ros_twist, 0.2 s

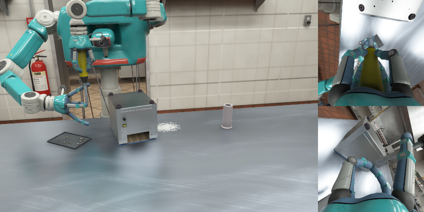R 448 -69 895, 1 99 -12, 98 2 20, 0, tips 0 -5 112, 82 0 119, 0 5 112, -76 0 122. L 448 -68 1043, -1 0 -100, 43 90 -1, 25, tips 0 18 122, 19 0 123, 0 -20 122, -19 0 123. Base. Camera 1456 86 1229, -93 13 -33, 14 99 -2

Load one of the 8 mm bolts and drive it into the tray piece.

right_twist: {linear: {x: 0.000, y: 0.000, z: 0.000}, angular: {x: 0.00, y: 0.00, z: 0.00}}
right_gripper: {position: 0.003}
right_thumb: {thumb_x: 0.000, thumb_y: -0.021, thumb_z: 0.003}
right_index: {index_x: 0.000, index_y: 0.000, index_z: 0.000}
right_middle: {middle_x: 0.000, middle_y: 0.023, middle_z: 0.006}
right_ring: {ring_x: 0.000, ring_y: 0.000, ring_z: 0.000}
left_twist: {linear: {x: 0.000, y: 0.000, z: 0.000}, angular: {x: 0.00, y: 0.00, z: 0.00}}
left_gripper: {position: 0.010}
left_thumb: {thumb_x: 0.000, thumb_y: 0.000, thumb_z: 0.000}
left_index: {index_x: 0.000, index_y: 0.000, index_z: 0.000}
left_middle: {middle_x: 0.000, middle_y: 0.000, middle_z: 0.000}
left_ring: {ring_x: 0.000, ring_y: 0.000, ring_z: 0.000}
cmd_vel: {linear: {x: 0.000, y: 0.000}, angular: {z: 0.00}}
